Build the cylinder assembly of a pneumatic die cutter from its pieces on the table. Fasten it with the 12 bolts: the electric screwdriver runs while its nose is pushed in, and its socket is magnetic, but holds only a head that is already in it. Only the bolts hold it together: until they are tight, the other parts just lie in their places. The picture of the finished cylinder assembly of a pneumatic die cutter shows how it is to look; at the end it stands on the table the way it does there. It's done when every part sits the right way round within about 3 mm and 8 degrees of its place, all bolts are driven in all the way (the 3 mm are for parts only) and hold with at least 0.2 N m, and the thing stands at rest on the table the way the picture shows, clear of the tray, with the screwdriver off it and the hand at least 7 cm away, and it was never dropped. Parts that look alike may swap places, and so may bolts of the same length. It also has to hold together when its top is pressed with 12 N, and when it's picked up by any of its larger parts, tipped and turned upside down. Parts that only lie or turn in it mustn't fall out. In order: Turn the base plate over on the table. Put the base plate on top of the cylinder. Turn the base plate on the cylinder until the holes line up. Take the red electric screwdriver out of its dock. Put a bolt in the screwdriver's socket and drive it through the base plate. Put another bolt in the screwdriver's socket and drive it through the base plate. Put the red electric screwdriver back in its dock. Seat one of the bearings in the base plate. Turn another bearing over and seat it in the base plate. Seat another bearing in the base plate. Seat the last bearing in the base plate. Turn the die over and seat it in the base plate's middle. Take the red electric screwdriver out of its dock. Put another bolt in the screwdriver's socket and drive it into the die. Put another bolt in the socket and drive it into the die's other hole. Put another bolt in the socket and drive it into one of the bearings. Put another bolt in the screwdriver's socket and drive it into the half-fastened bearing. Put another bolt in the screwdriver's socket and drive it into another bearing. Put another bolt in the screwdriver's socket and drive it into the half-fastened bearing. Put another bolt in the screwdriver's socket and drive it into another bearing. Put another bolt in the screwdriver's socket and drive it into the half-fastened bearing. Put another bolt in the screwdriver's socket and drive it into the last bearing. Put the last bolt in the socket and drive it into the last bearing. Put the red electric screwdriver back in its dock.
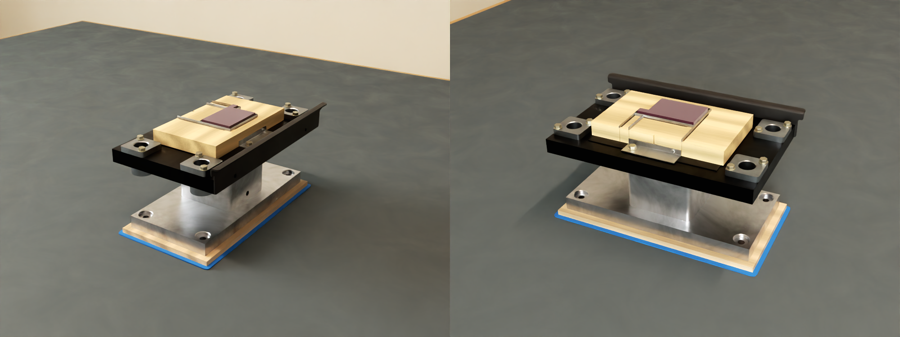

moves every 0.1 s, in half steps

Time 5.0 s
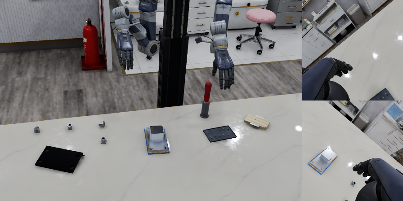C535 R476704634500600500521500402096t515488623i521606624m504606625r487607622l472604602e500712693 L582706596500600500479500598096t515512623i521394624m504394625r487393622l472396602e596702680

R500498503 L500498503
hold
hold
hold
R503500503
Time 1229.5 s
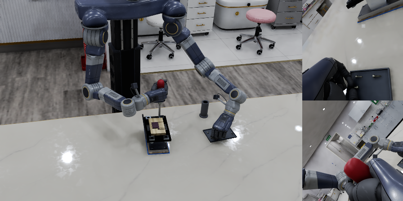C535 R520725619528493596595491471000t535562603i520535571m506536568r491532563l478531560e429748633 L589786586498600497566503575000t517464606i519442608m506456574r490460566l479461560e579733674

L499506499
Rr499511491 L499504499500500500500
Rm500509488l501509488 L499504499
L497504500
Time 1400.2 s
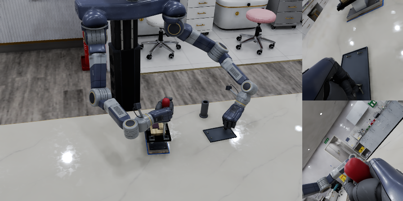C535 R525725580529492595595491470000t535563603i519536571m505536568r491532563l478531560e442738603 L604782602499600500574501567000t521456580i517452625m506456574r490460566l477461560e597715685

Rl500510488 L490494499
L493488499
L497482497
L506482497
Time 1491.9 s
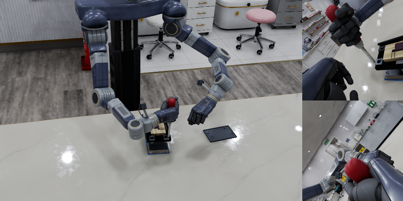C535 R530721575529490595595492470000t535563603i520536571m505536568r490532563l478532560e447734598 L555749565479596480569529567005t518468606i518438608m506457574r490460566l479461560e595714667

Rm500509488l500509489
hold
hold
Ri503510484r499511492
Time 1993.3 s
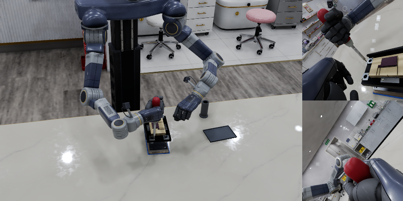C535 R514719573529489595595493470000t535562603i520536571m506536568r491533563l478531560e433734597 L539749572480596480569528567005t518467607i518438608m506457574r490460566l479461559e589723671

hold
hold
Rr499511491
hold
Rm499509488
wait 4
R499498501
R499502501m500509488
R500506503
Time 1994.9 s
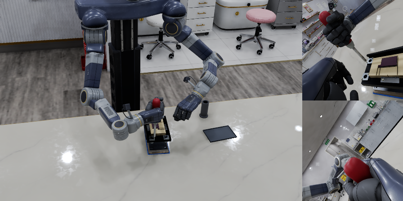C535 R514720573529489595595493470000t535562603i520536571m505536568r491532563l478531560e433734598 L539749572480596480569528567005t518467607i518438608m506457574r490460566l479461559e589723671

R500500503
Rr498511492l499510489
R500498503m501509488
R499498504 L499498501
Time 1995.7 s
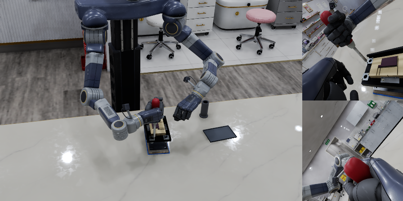C535 R513721573529490595595492470000t535562603i520536571m506536568r490532563l478531560e433735598 L539749572480596480569529567005t518467607i518438608m506457574r490460566l479461559e589722671

R499500499m500509488
R501500499l500510488
R503500500r499512492
R503498503
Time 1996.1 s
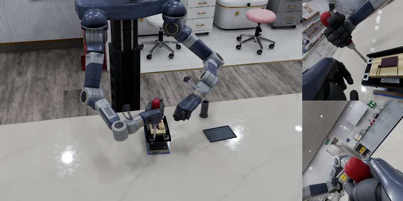C535 R514721573529490595595492470000t535562603i520536571m506536568r491533563l478531560e434734597 L539749572480596480569528567005t518467607i518438608m506457574r490460566l479461559e589723671

R503496506
R500496508
hold
R496498504
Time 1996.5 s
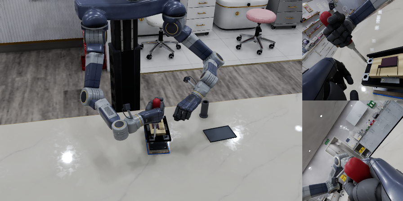C535 R514721573529490595595492470000t535562603i520536571m506536568r491533563l478531560e433734598 L539749572480596480569528567005t518467607i518438608m506457574r490460566l479461559e589722671

R496498504
hold
R497498503m499509488
R499498501
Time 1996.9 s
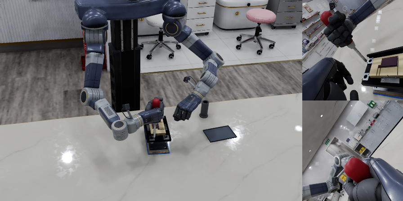C535 R514721573529490595595492470000t535562603i520536571m505536568r491533563l478531560e433735598 L539749572480596480569528567005t518467607i518438608m506457574r490460566l479461559e589722671

R500500500r499511491
hold
R500500503500500500500
Rm500509488
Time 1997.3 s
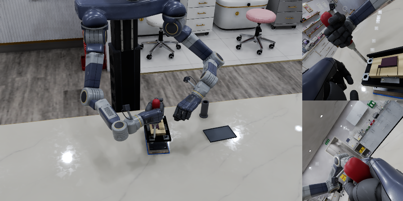C535 R514721573529490595595492470000t535562603i520536571m505536568r491532563l478531560e433734598 L539749572480596480569528567005t518467607i518438608m506457574r490460566l479461559e589723671

hold
hold
hold
hold
hold
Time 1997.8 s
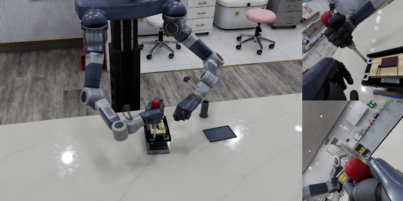C535 R514721573529490595595492470000t535562603i520536571m505536568r491532563l478531560e434734598 L539749572480596480569528567005t518467607i518438608m506457574r490460566l479461559e589722671

hold
Rm501509488
hold
hold
hold
Rr499512492l500511489
hold
hold
Rm500509488
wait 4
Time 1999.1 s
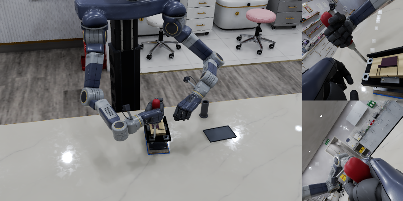C535 R514721573529490595595492470000t535562603i520536571m506536568r491533563l478532560e433734598 L539749572480596480569528567005t518467607i518438608m506457574r490460566l479461559e589723671

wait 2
Rm499509488
Rl499510488
Rr499511491
hold
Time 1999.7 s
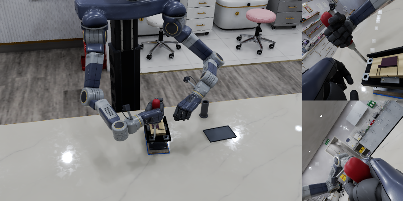C535 R514721573529490595595492470000t535562603i520536571m505536568r491532563l478531560e433734598 L539749572480596480569528567005t518467607i518438608m506457574r490460566l479461559e589722671

hold
hold
Rm500509488
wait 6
Rm501509488
hold
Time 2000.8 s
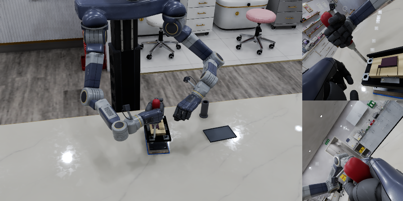C535 R514721573529490595595492470000t535562603i520536571m506536568r491532563l478531560e434734598 L539749572480596480569528567005t518467607i518438608m506457574r490460566l479461559e589722671

hold
Rl500511488
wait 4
Rm500509488
Rr498512492
Ri502509484
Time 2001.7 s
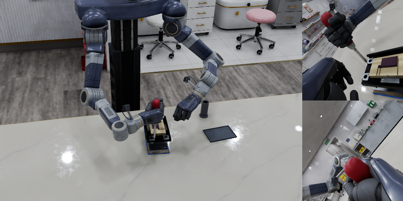C535 R514721573529490595595492470000t535562603i520536571m506536568r491532563l478531560e434734598 L539749572480596480569528567005t518467607i518438608m506457574r490460566l479461559e589722671

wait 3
Rm499509489
hold
Rr499511492
hold
Ri503509484
Rm500509488
hold
hold
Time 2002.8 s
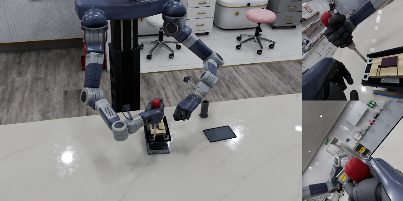C535 R514721573529490595595492470000t535562603i520536571m505537568r491533563l478531560e434734598 L539749572480596480569528567005t518467607i518438608m506457574r490460566l479461559e589722671

hold
Rr499511491
hold
Rm501509488
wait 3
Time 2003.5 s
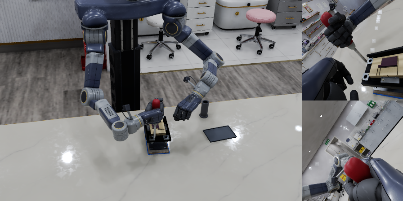C535 R514721573529490595595492470000t535562603i520536571m506536568r491532563l478531560e434734598 L539749572480596480569528567005t518467607i518438608m506457574r490460566l479461559e589722671

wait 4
Rm500509488
R499500501
R499502501
Rl499510489
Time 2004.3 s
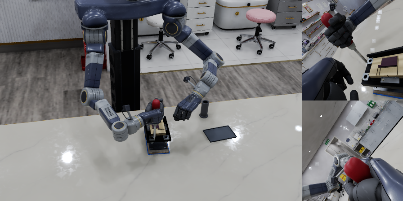C535 R514722573529490595595492470000t535562603i520536571m506536568r491532563l478531560e434734598 L539749572480596480569528567005t518467607i518438608m506457574r490460566l479461559e589722671

R499500501
R500498500m499508488
Rr499512492
R500498503
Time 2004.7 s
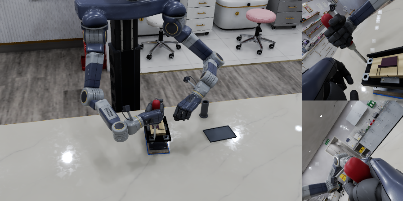C535 R514722573529489595595493470000t535562603i520536571m505536568r491532563l478531560e434734598 L539749572480596480569528567005t518467607i518438608m506457574r490460566l479461559e589722671

R499498504
R497498506
R497498506
R496498504
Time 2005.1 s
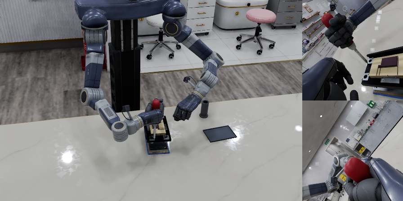C535 R514722573529490595595492470000t535562603i520536571m505536568r491533563l478531560e434735598 L539749572480596480569528567005t518467607i518438608m506457574r490460566l479461559e589722671

R497498503i503510485m500509488
R499498501
R500498500
Rl500510488
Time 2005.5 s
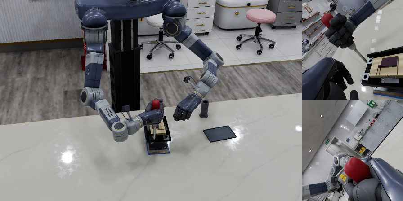C535 R514722573529490595595492470000t535562603i520536571m505536568r491533563l478531560e434734598 L539749572480596480569528567005t518467607i518438608m506457574r490460566l479461559e589723671

R500498503
Rm501508488
R499500504
Rr499511491
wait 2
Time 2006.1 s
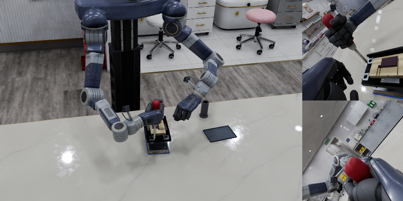C535 R514723573529490595595492470000t535562603i520536571m506536568r491532563l478531560e434734598 L539749572480596480569528567005t518467607i518438608m506457574r490460566l479461559e589722671

hold
hold
R500498503i502510485
Rm500509488
Rl500511488
hold
hold
hold
hold
Rm499509488
hold
hold
hold
hold
hold
hold
Rm500509488
Rr498512492
hold
hold
hold
hold
Ri503509485m501509488l499510489
Rr499511492
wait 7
Rm500508488r499511491
hold
hold
Rl500511488
hold
hold
Rm499509488
hold
hold
hold
hold
hold
hold
Rm500509488
hold
hold
hold
Rr499512492
Rm501509488
hold
hold
hold
hold
hold
hold
Rm500508488
hold
hold
hold
Rr499511491l499510488
Rm499509488
hold
hold
hold
R499504504
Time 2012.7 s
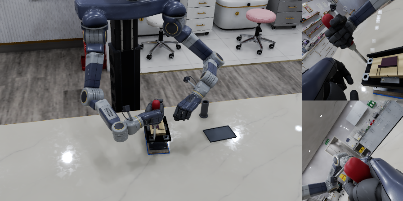C535 R514723573529490595595492470000t535562603i520536571m505536568r491532563l478531560e434734598 L539749572480596480569528567005t518467607i518438608m506457574r490460566l479461559e589722671

R499510504
R500514503
R500514503m500509488
R500512503
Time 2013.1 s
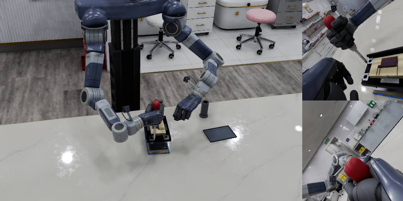C535 R514724573529491595595492470000t535562603i520536571m505536568r491532563l478531560e434734598 L539749573480596480569529567005t518467607i518438608m506457574r490460566l479461559e589722671

hold
R500512503l500510489
R500514503
Ri502510484
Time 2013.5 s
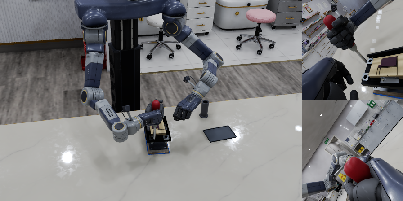C535 R514724574529492595595491470000t535562603i520536571m505536568r491532563l478531560e434735598 L539749573480596480569529567005t518467607i518438608m506457574r490460566l479461559e589722671

Rr498511492
hold
hold
Re528512514
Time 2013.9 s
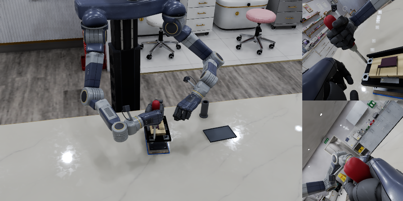C535 R514724574529492595595492470000t535562603i520536571m505536568r491532563l478531560e434735598 L539749573480596480569529567005t518467607i518438608m506457574r490460566l479461559e589722671

R500512500
Rm500509488
hold
hold
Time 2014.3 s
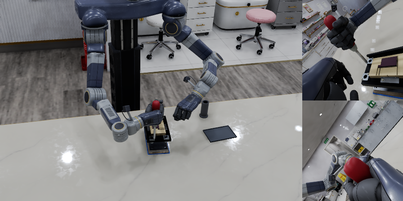C535 R514724574529492595595492470000t535562603i520536571m505536568r491532563l478531560e437736600 L539749573480596480569529567005t518467607i518438608m506457574r490460566l479461559e590723671

Rl500510488
hold
hold
hold
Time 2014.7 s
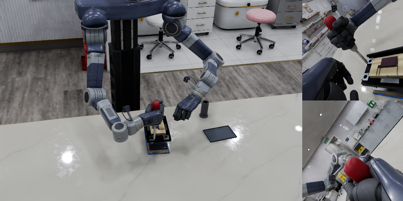C535 R514724574529492595595492470000t535562603i520536571m505536568r491532563l478531560e437736600 L539749573480596480569529567005t518467607i518438608m506457574r490460566l479461559e590723671

hold
hold
Rl501509489
R500512500
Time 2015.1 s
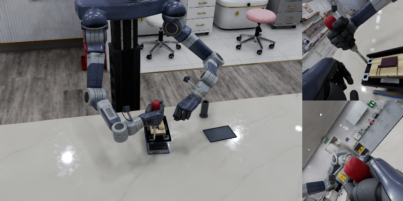C535 R514725574529492595595492470000t535562603i520536571m505536568r491532563l478531560e437736600 L539749573480596480569529567005t518467607i518438608m506457574r490460566l479461559e590723671

hold
hold
hold
Rl500509489
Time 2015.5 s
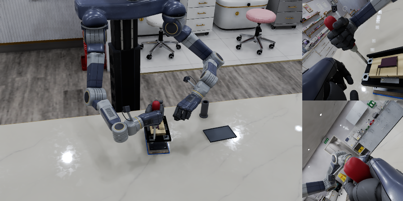C535 R514725574529492595595492470000t535562603i520536571m506536568r491532563l478531560e437736600 L539749573480596480569529567005t518467607i518438608m506457574r490460566l479461559e590723671

Rr499511491
Ri502510485
hold
hold
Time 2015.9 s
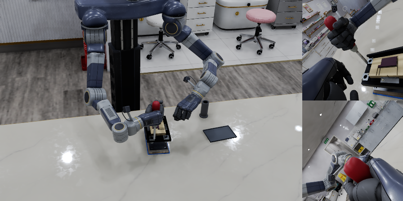C535 R514725574529492595595492470000t535563603i520536571m506536568r491532563l478531560e437736600 L539749573480596480569529567005t518467607i518438608m506457574r490460566l479461559e590723671

R499510501
R499512501
hold
hold
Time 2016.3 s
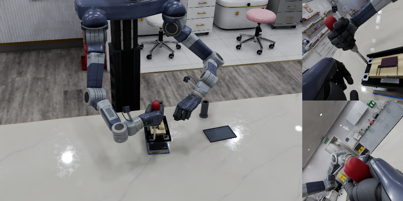C535 R514725574529492595595492470000t535563603i519536571m506536568r491532563l478531560e437736600 L539749573480596480569529567005t518467607i518438608m506457574r490460566l479461559e590723671

hold
Ri503509485
hold
hold
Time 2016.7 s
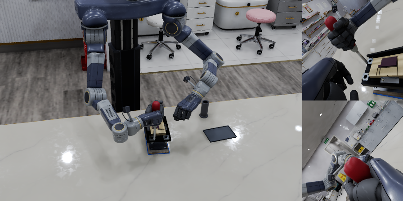C535 R514725574529492595595492470000t535563603i520536571m506536568r491532563l478531560e437736600 L539749573480596480569529567005t518467607i518438608m506457574r490460566l479461559e590723671

R500512500
Rl499509489
hold
hold
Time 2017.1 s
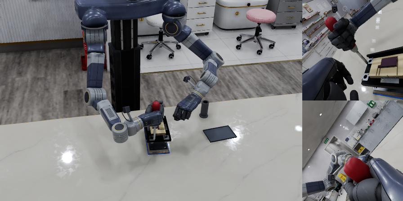C535 R514725574529492595595492470000t535563603i520536571m506536568r491532563l478531560e437736600 L539749573480596480569529567005t518467607i518438608m506457574r490460566l479461559e590723671

hold
R499512501
Rr499512492l500509489
hold
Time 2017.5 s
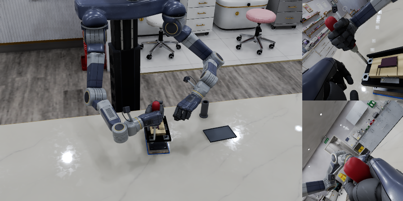C535 R514725574529492595595492471000t535563603i520536571m506536568r491532563l478531560e437736600 L539749573480596480569529567005t518467607i518438608m506457574r490460566l479461559e590723671

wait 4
R500514500
hold
hold
hold
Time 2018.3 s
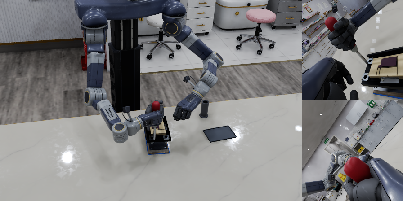C535 R514725574529492595595492470000t535563603i520536571m506536568r491533563l478531560e437736600 L539749573480596480569529567005t518467607i518438608m506457574r490460566l479461559e590723671

Ri502510485r498511491
R500512500
Rl501509488
hold
hold
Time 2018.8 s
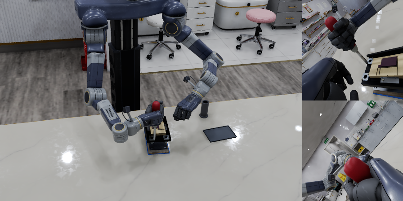C535 R514725574529492595595492470000t535563603i520536571m506536568r491532563l478531560e437736600 L539749573480596480569529567005t518467607i518438608m506457574r490460566l479461559e589723671

hold
hold
hold
hold
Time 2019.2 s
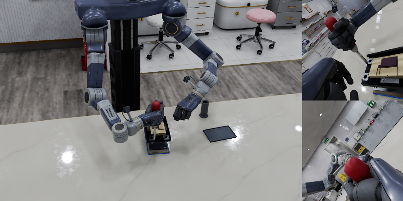C535 R514725574529492595595492470000t535563603i520536571m505536568r491532563l478531560e437736600 L539749573480596480569529567005t518467607i518438608m506457574r490460566l479461559e590723671

hold
Rl500509489
hold
hold
hold
hold
Rm499508488
hold
hold
Rr499512492
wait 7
Rr498511491
hold
hold
hold
Rl499509489
hold
Rm500509488
Rl500509489
hold
hold
hold
hold
hold
hold
Rr499511492
hold
hold
R499510501
R499504501
R499498501l501509489
R499488501
